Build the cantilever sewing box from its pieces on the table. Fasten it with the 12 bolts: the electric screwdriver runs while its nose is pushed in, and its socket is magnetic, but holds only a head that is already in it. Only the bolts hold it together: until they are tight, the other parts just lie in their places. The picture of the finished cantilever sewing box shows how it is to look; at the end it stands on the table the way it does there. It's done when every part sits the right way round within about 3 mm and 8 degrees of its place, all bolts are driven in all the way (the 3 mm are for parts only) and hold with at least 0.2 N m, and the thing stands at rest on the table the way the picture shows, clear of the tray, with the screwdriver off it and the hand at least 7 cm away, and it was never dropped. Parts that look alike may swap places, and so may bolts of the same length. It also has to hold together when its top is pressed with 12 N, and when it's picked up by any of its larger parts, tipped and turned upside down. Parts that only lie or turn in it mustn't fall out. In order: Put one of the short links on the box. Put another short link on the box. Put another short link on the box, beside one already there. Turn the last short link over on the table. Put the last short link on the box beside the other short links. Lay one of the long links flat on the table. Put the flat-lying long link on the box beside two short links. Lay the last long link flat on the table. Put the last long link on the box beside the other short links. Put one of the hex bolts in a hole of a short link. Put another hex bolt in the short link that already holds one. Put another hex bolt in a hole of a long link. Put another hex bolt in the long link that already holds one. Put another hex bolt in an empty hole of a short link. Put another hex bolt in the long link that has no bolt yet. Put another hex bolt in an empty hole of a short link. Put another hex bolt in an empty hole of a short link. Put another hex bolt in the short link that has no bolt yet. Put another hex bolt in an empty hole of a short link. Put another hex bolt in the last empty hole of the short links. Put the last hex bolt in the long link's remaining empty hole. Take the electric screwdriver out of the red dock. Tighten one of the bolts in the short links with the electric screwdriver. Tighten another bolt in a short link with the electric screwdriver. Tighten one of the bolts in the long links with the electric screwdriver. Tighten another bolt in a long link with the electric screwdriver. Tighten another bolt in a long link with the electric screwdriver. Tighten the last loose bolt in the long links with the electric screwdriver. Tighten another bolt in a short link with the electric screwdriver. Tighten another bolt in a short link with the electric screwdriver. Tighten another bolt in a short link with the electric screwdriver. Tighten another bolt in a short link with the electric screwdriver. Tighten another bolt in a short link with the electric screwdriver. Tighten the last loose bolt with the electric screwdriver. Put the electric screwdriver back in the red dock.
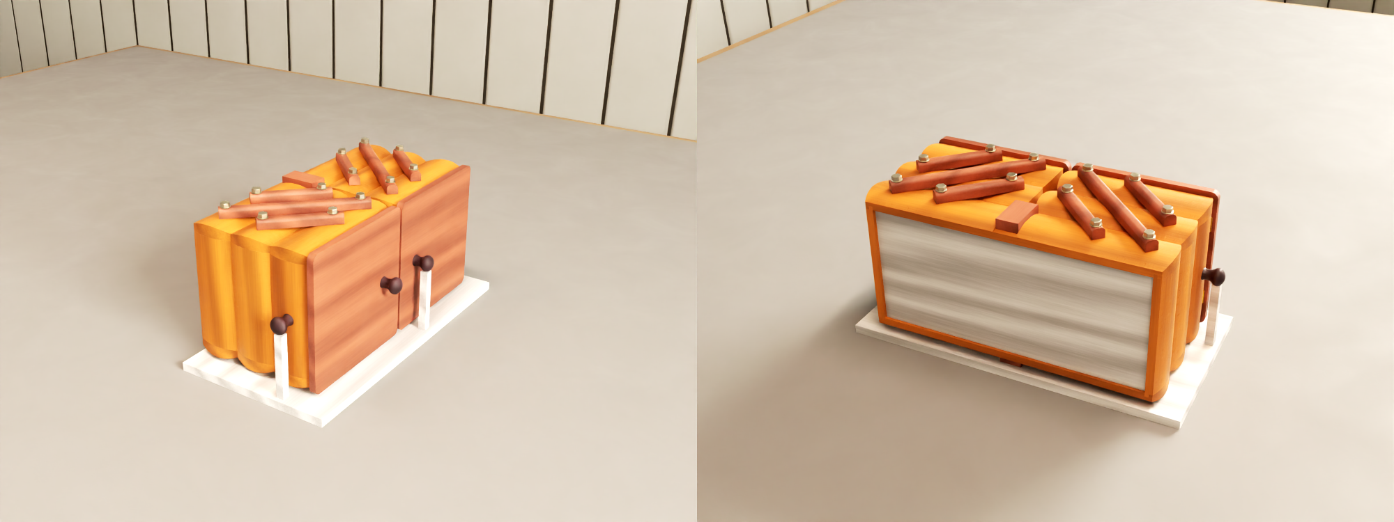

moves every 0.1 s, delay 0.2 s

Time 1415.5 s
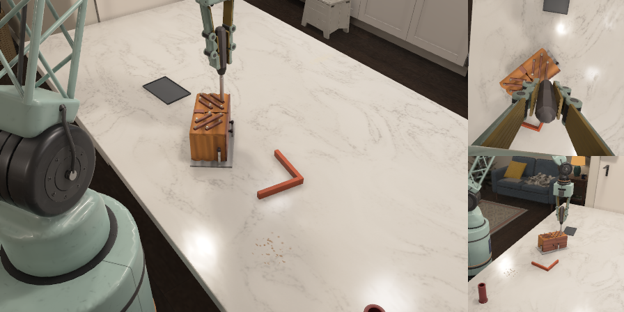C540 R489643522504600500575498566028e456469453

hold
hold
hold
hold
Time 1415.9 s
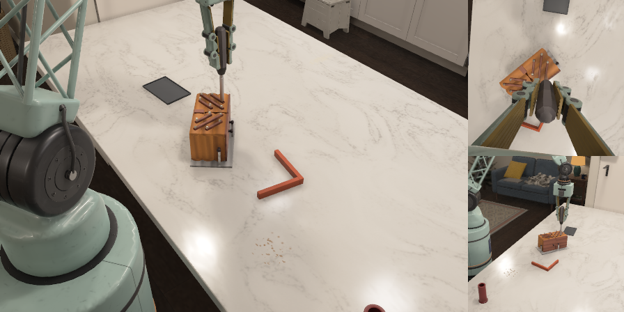C540 R489643522504600500575497566028e456469453

hold
hold
hold
hold
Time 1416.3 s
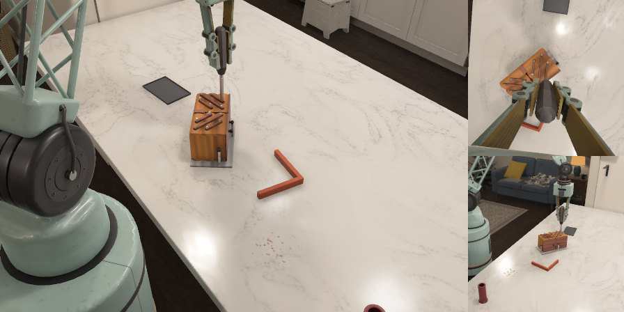C540 R489643522504600500575498566028e456469453

R500502500
hold
R500503500
hold
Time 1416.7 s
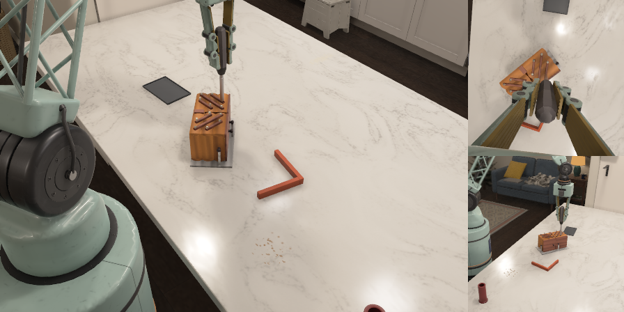C540 R489643522504600500575497566028e457469453

hold
hold
R500503499
hold
